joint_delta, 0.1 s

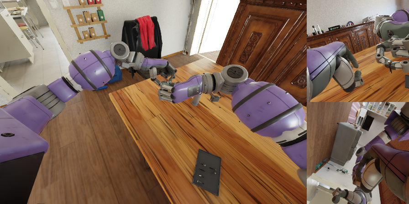R joints 88 14 -64 76 132 -67 -155, 470 172 277, 19 95 -24, -98 20 -1, 0, tips 18 39 106, 19 52 108, 6 43 70, -10 41 62. L joints 68 53 -34 92 109 -55 -27, 550 170 248, 1 -56 -83, -67 61 -42, 2, tips 18 -34 106, 18 -59 108, 6 -43 74, -10 -40 66. Torso joints 432. Base. Head 28 46. Camera 158 37 556, 62 32 -72, 46 -89 0

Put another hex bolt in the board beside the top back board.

R503507492505515511495500t500501499i500498499m500500500r500500500 L494505501512499506506501m500500499r500500500 B500500500
